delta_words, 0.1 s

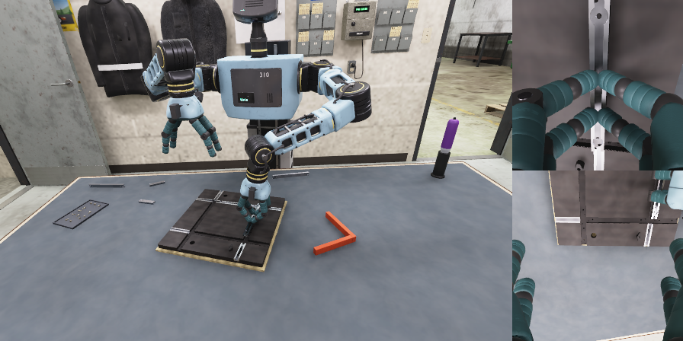R -180 260 647, 0 100 0, 97 0 -26, 112, tips 19 -66 131, 19 66 131, -19 66 131, -19 -66 131. L -34 498 665, -13 99 5, 95 14 -28, 0, tips 19 7 129, 19 -6 129, -19 -6 129, -19 7 129. Base. Camera 548, -2 46 89, 100 5 0

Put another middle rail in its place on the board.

R right 0 L down 5 near 1 tipaway 0t500490495i500516491m500517491r500483491 B500500500
